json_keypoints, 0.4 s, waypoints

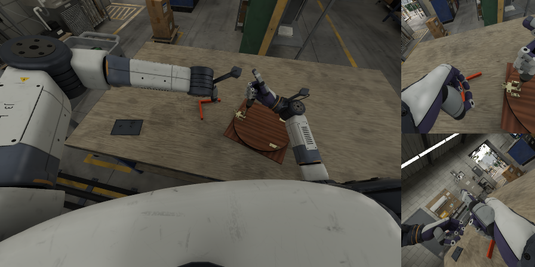R 513 -231 220, -4 100 8, 98 3 18, 0, tips 68 94 80, 22 36 66, 6 32 59, -11 29 56, -27 36 68. L 520 -126 180, 0 -34 -94, -100 0 0, 0, tips 18 -37 106, 19 -57 108, 6 -44 74, -10 -40 66, -22 -39 60. Base. Camera 115 -8 608, 49 -6 -87, -13 -99 0
{"right": {"points": [518.0, -350.2, 211.2, 503.3, -230.9, 218.5, 523.0, -230.3, 222.1], "thumb": [68.2, 93.5, 79.6], "index": [21.6, 36.1, 65.8], "middle": [5.6, 31.6, 59.0], "ring": [-10.9, 28.6, 55.9], "little": [-26.9, 35.9, 67.7]}, "left": {"points": [519.5, -84.8, 292.7, 509.5, -125.6, 179.9, 529.5, -125.6, 179.8], "thumb": [17.6, -37.3, 106.3], "index": [18.7, -57.1, 108.3], "middle": [6.4, -43.8, 73.9], "ring": [-9.8, -40.3, 65.8], "little": [-21.6, -39.4, 60.0]}, "base": [0.0, 0.0, 0.000]}

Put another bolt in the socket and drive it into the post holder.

{"right": {"points": [519.1, -351.2, 205.7, 504.2, -232.0, 214.4, 523.9, -231.5, 218.0], "thumb": [63.8, 96.0, 79.7], "index": [21.6, 36.2, 62.0], "middle": [5.6, 36.0, 57.1], "ring": [-11.9, 31.4, 52.9], "little": [-27.2, 36.8, 64.7]}, "left": {"points": [520.8, -85.8, 292.2, 510.8, -126.8, 179.4, 530.8, -126.6, 179.4], "thumb": [17.6, -37.5, 106.5], "index": [18.7, -56.9, 108.3], "middle": [6.3, -43.1, 74.8], "ring": [-9.9, -40.3, 66.5], "little": [-21.5, -39.4, 60.1]}, "base": [-0.2, -0.4, 0.000]}
